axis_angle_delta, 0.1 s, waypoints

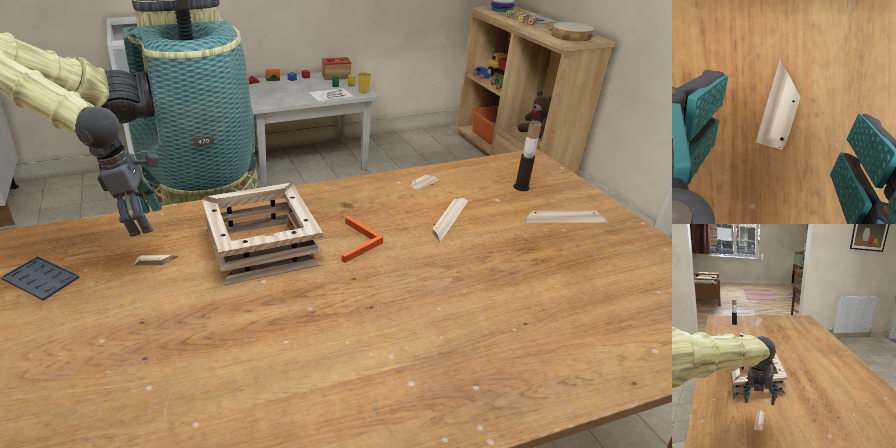R 630 -193 121, 7 25 -97, 96 -28 -1, 82. Base. Camera 1810 -151 816, -79 28 -54, 33 94 1

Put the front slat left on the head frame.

position: 0.1 -0.6 -3.3; rotation: -0.75 -0.02 0.67 4.1
base: 0.0 0.0 0.0
